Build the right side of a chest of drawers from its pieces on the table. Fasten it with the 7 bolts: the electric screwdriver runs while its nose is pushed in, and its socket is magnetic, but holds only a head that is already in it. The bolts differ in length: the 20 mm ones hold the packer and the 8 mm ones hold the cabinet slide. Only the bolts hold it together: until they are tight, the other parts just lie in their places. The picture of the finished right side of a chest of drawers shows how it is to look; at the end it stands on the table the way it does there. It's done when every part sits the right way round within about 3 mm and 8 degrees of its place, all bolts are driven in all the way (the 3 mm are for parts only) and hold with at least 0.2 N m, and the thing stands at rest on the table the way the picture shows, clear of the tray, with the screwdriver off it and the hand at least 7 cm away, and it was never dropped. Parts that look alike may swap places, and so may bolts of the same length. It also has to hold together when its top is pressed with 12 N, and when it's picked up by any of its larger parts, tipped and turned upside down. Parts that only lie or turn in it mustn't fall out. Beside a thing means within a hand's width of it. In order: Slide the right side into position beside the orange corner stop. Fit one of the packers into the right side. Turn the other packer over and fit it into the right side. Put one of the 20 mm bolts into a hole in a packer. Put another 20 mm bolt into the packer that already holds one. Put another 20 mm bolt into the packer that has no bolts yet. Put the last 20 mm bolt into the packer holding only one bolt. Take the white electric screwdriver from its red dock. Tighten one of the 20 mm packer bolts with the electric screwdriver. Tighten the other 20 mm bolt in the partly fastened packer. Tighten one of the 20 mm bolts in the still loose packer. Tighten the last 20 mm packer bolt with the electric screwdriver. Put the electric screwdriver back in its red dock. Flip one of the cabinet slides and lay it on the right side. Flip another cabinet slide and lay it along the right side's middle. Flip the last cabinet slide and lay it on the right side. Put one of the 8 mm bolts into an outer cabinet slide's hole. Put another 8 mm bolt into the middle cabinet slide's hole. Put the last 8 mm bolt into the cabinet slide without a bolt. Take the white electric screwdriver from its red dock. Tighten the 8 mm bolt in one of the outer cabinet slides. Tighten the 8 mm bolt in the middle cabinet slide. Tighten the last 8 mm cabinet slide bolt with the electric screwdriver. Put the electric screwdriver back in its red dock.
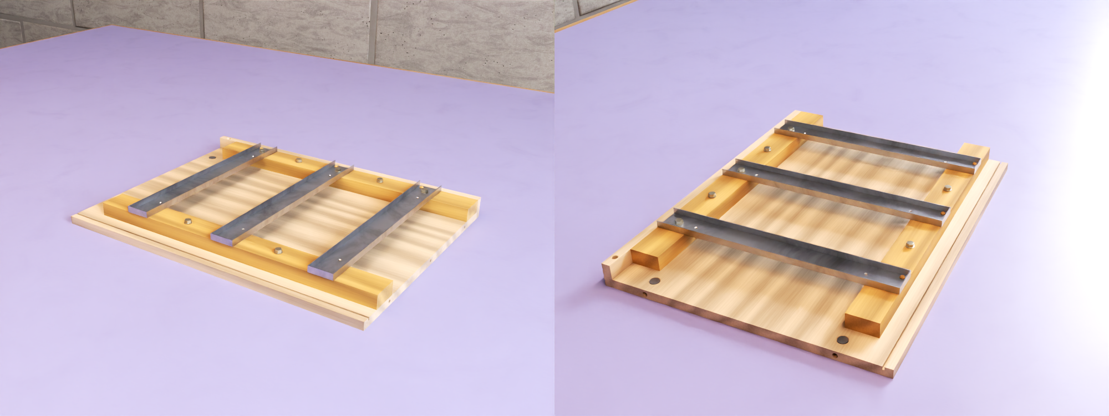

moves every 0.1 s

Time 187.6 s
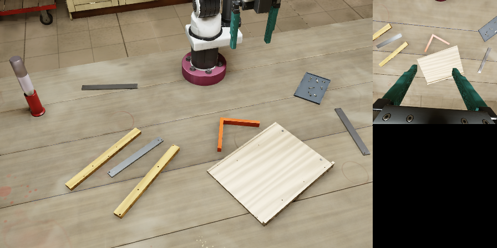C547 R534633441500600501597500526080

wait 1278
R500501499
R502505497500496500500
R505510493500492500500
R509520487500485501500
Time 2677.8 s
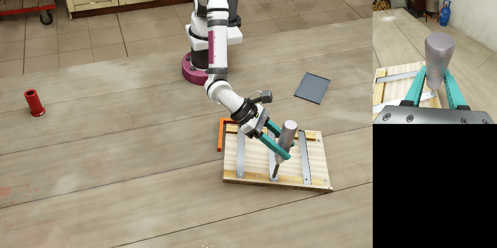C547 R563687396577553464458500409036

hold
hold
hold
hold
hold
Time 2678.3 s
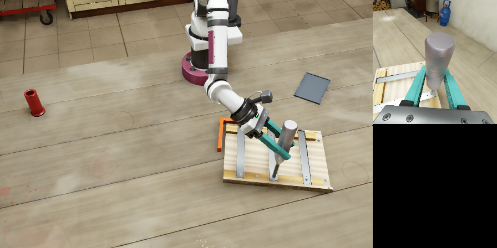C547 R563687396577553464458500409036

hold
hold
hold
hold
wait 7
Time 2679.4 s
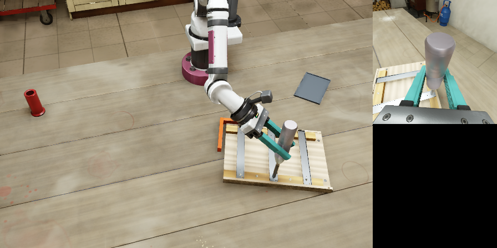C547 R563687396577553464458500409036

hold
hold
hold
hold
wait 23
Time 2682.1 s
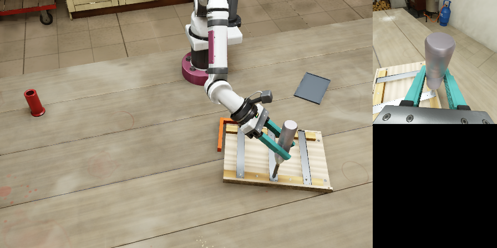C547 R563687396577553464458500409036

hold
hold
hold
hold
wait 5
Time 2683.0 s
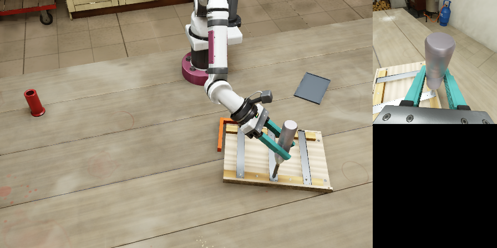C547 R563687396577553464458500409036

hold
hold
hold
R499499499
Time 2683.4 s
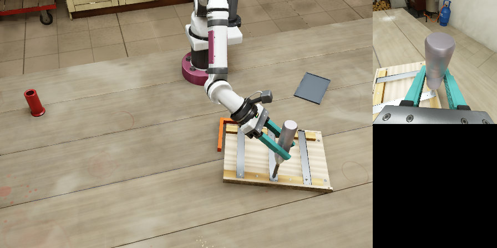C547 R563687396577553464458500409036

hold
hold
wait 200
R500501500
R500503500
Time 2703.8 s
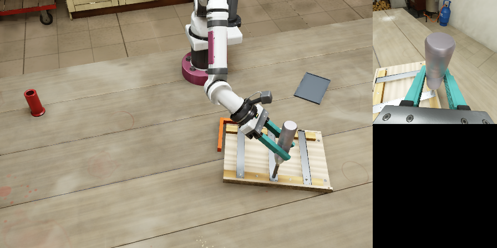C547 R562687396577553465458500409036

R500503500
hold
hold
R500502500
hold
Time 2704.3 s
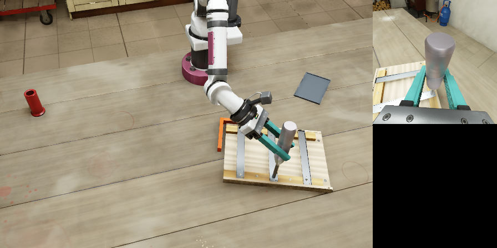C547 R562687396577553464458500409036

hold
hold
hold
hold
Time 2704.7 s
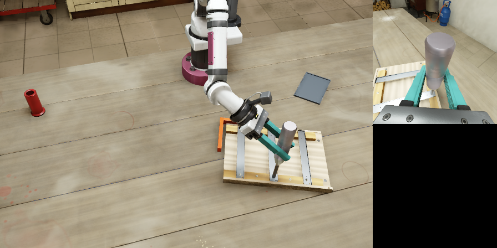C547 R562687396577553465458500409036

hold
hold
hold
hold
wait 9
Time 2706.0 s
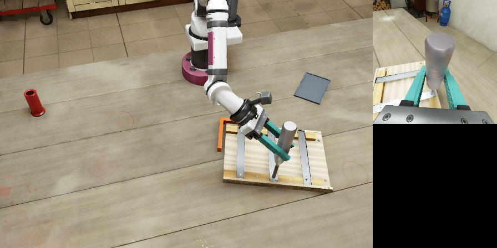C547 R562687396577553465458500409036

hold
hold
hold
hold
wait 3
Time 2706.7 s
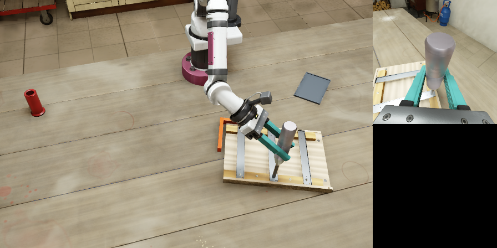C547 R562687396577553465458500409036

hold
hold
hold
hold
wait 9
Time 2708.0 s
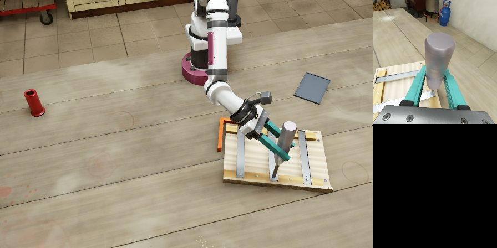C547 R562687396577553465458500409036

hold
hold
hold
hold
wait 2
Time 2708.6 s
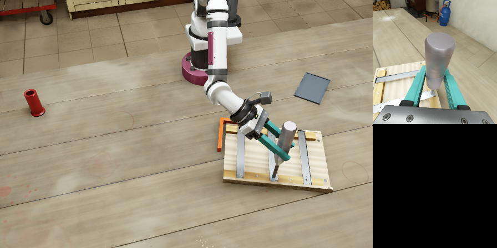C547 R562687396577553465458500409036

hold
hold
hold
hold
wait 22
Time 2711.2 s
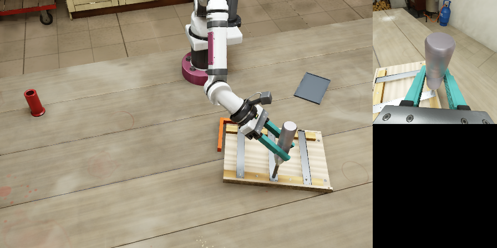C547 R562687396577553465458500409036

hold
hold
hold
hold
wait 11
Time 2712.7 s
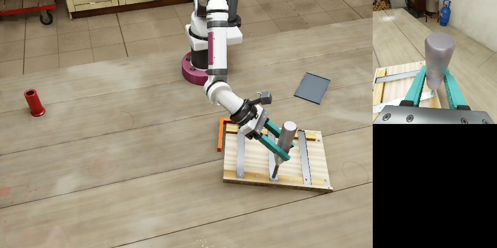C547 R562687396577553465458500409036

hold
hold
hold
hold
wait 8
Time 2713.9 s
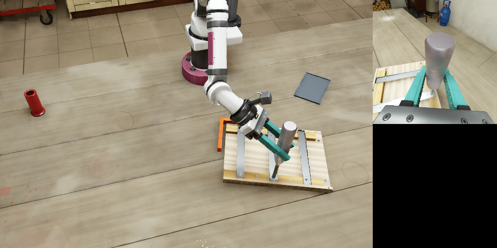C547 R562687396577553465458500409036

hold
hold
hold
hold
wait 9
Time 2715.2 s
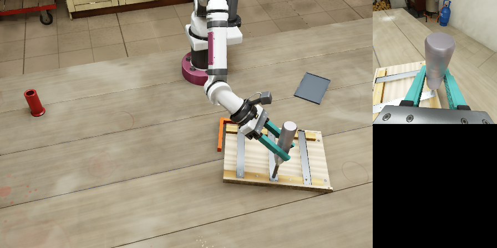C547 R562687396577553465458500409036

hold
hold
hold
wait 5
R500502500
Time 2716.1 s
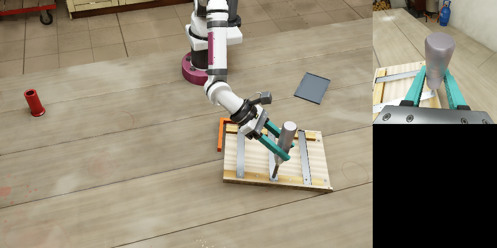C547 R562687396577553465458500409036

R500503500
hold
hold
hold
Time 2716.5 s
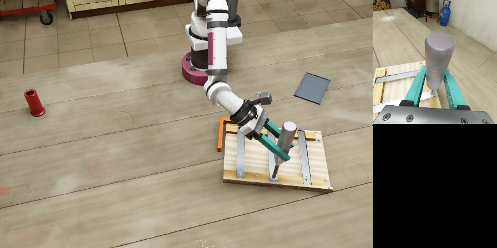C547 R562688396577553465458501409036

hold
hold
hold
hold
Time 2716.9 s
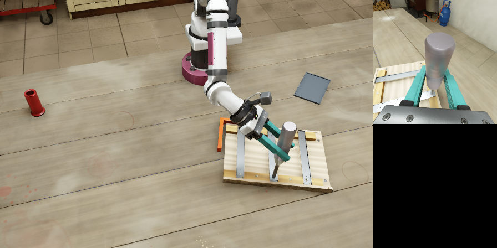C547 R562688396577553465458501409036

hold
hold
hold
hold
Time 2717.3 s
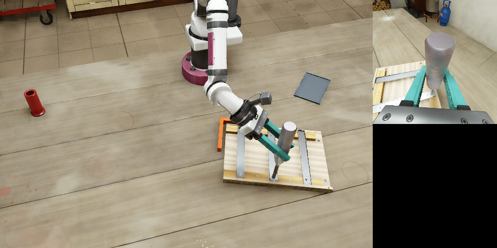C547 R562688396577553465458501409036

hold
hold
hold
hold
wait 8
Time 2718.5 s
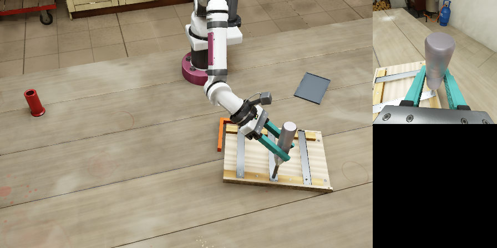C547 R562688396577553465458501409036

hold
hold
hold
hold
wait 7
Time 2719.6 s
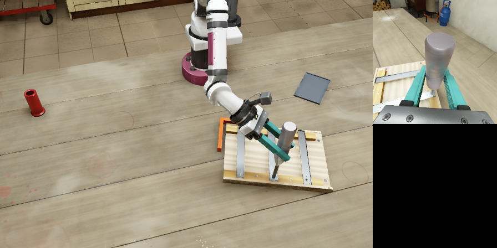C547 R562688396577553465458501409036

hold
hold
hold
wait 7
R500503500
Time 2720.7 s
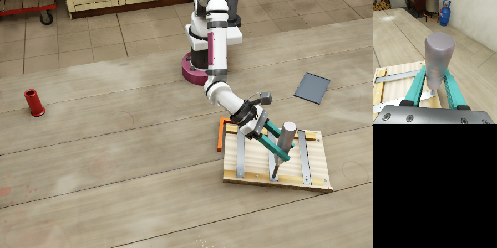C547 R562688396577553465458501409036

R500503500500500500500
hold
hold
hold
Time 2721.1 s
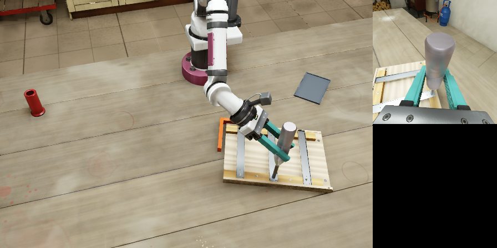C547 R562688396577553465458501409036

hold
hold
hold
hold
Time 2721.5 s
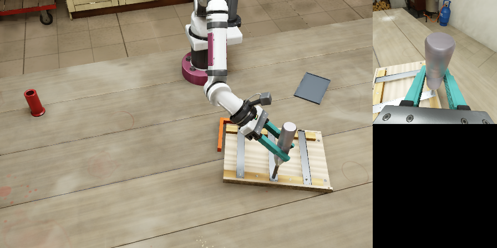C547 R562688396577553465458501409036

hold
hold
hold
hold
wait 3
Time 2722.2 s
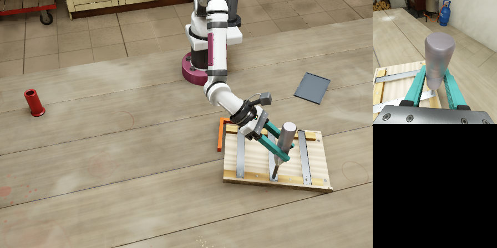C547 R562688396577553465458501409036

hold
hold
hold
hold
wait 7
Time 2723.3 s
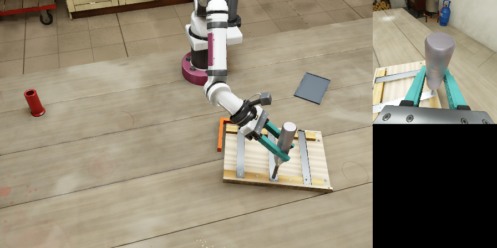C547 R562688396577553465458501409036

hold
hold
hold
hold
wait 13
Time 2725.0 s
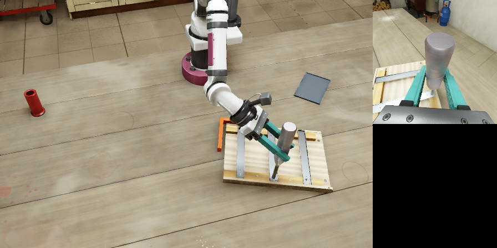C547 R562688396577553465458501409036

hold
hold
hold
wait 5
R500498500
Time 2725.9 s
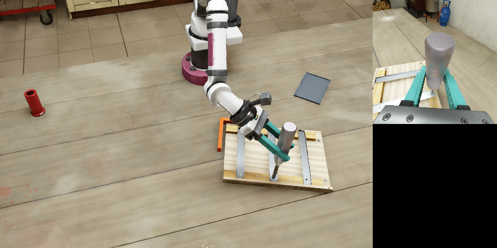C547 R562688396577553465458501409036

R500495500
R500496500
hold
hold
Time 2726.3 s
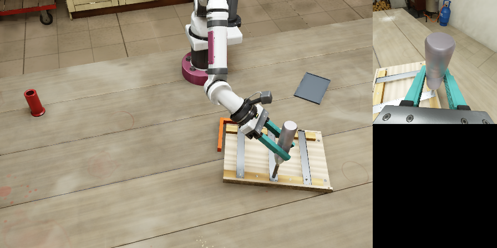C547 R562687396577553465458501409036

hold
hold
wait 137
R500501500
R500503500
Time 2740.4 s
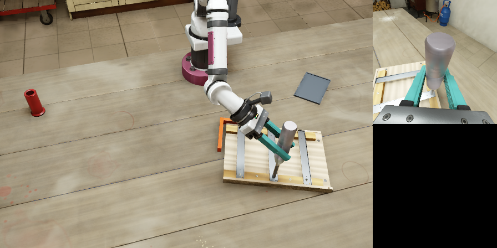C547 R562687396577554465458501409036

R500503500
hold
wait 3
R500501500
hold
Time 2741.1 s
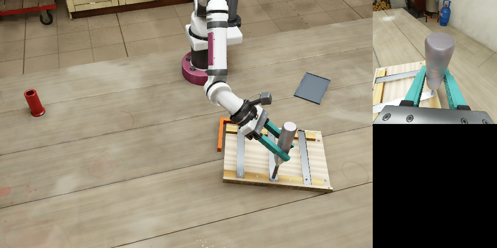C547 R562688396577553465458501409036

hold
hold
hold
hold
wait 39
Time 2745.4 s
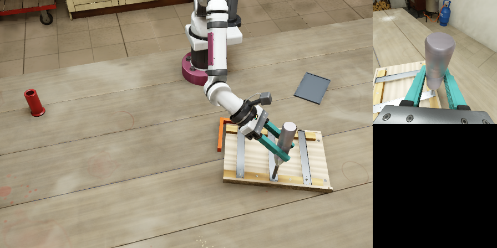C547 R562688396577553465458501409036

hold
hold
hold
hold
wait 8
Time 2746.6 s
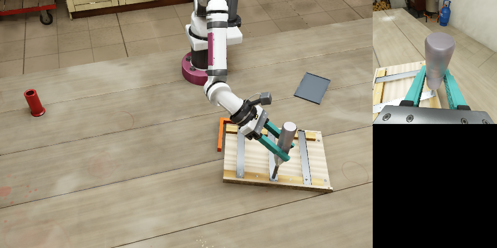C547 R562688396577553465458501409036

hold
hold
hold
hold
hold
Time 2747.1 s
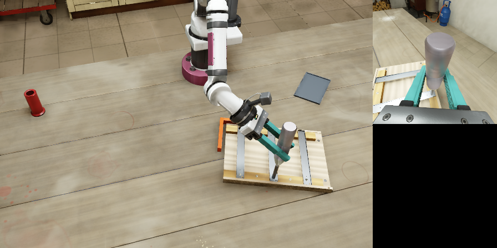C547 R562688396577553465458501409036

hold
hold
hold
hold
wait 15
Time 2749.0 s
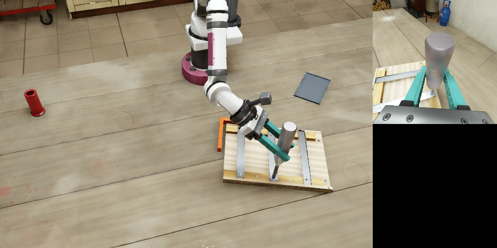C547 R562688396577553465458501409036

hold
hold
hold
hold
hold
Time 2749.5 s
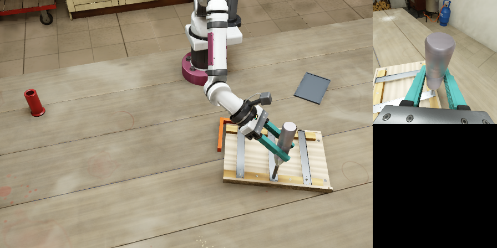C547 R562688396577553465458501409036

hold
hold
hold
hold
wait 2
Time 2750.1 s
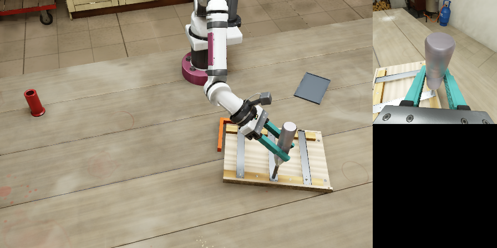C547 R562688396577553465458501409036

hold
hold
hold
hold
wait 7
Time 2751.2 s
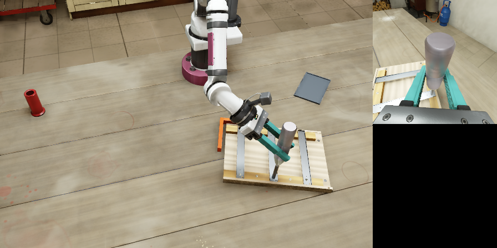C547 R562688396577553465458501409036

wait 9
R500501500
R500502500
R500503500
hold
hold
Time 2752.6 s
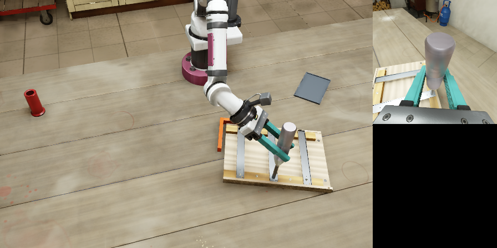C547 R562688396577553465458501409036

hold
hold
hold
hold
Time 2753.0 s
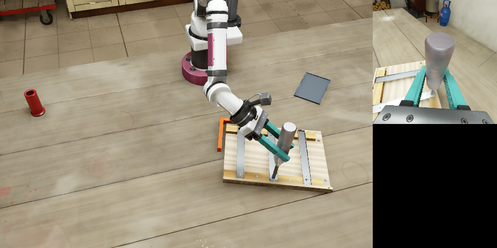C547 R562688396577553465458501409036

hold
hold
hold
hold
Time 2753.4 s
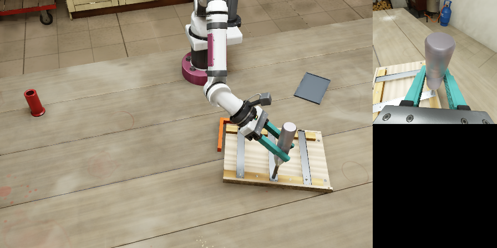C547 R562688396577553465458501409036

hold
hold
hold
hold
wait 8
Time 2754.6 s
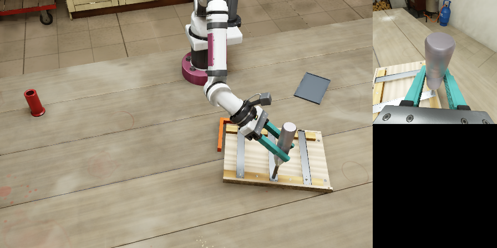C547 R562688396577553465458501409036

hold
hold
hold
hold
